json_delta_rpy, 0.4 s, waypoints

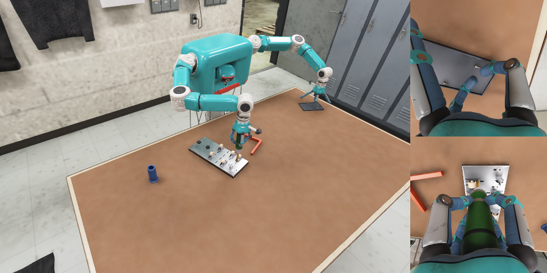R 524 -301 157, 0 -3 -100, -58 -81 2, 28, tips 0 -21 121, 22 0 122, 0 20 123, -19 0 122. L 459 545 27, 0 0 -100, -51 86 0, 11, tips 0 12 111, 96 0 109, 0 -12 111, -95 0 110. Base. Camera 1071 -954 895, -60 48 -65, 63 78 0

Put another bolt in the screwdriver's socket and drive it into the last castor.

{"right": {"position": {"x": -1.4, "y": -0.8, "z": -0.9}, "rotation": {"roll": 0.0, "pitch": 0.4, "yaw": -0.1}, "grip": 0.10, "thumb": {"thumb_x": 0.0, "thumb_y": 30.5, "thumb_z": -20.5}, "index": {"index_x": -43.0, "index_y": -4.0, "index_z": -37.0}, "middle": {"middle_x": 1.0, "middle_y": -41.0, "middle_z": -34.0}, "ring": {"ring_x": 41.0, "ring_y": -5.0, "ring_z": -35.0}}, "left": {"position": {"x": 1.4, "y": -0.5, "z": -4.8}, "rotation": {"roll": 0.7, "pitch": 0.1, "yaw": 0.5}, "thumb": {"thumb_x": 0.0, "thumb_y": 0.4, "thumb_z": -0.2}, "index": {"index_x": 0.3, "index_y": 0.0, "index_z": 0.3}, "middle": {"middle_x": 0.0, "middle_y": 0.4, "middle_z": 0.0}, "ring": {"ring_x": -0.6, "ring_y": 0.0, "ring_z": -0.3}}}
